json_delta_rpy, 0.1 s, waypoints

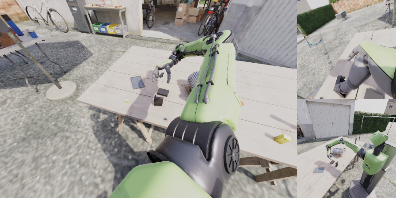R 362 -457 160, -43 67 -61, 85 53 -2, 51, tips 15 2 124, 15 92 125, 6 44 75, -10 40 67. Base. Head -48 50. Camera 102 -58 546, 43 -48 -77, -74 -67 0

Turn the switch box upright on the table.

{"arm": {"position": {"x": -0.2, "y": 0.1, "z": -38.1}, "rotation": {"roll": -0.3, "pitch": -0.4, "yaw": 0.6}, "thumb": {"thumb_x": -0.1, "thumb_y": -0.1, "thumb_z": 0.0}, "index": {"index_x": -0.9, "index_y": 0.0, "index_z": 0.2}, "middle": {"middle_x": -0.7, "middle_y": 0.0, "middle_z": -0.4}, "ring": {"ring_x": 0.0, "ring_y": 0.0, "ring_z": 0.1}}, "base": {"forward": 0.2, "left": 0.0, "turn_left": 0.0}, "head": {"pan": 0.9, "tilt": 0.4}}
